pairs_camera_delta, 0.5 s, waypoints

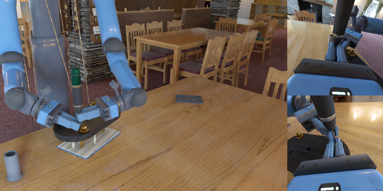R -232 102 904, 91 42 7, -11 39 -91, 9. L -217 70 892, -87 28 -41, -49 -36 80, 9. Base. Camera 573, 3 -92 -38

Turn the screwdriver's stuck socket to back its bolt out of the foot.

R: position x=+1 y=+0 z=+1 rotation rx=-0.9 ry=-5.9 rz=-2.2 grip=-9 | L: position x=-1 y=+0 z=+0 rotation rx=-0.1 ry=-4.9 rz=-2.4 grip=-9 | base forward=+0 left=+0 turn_left=+0.0
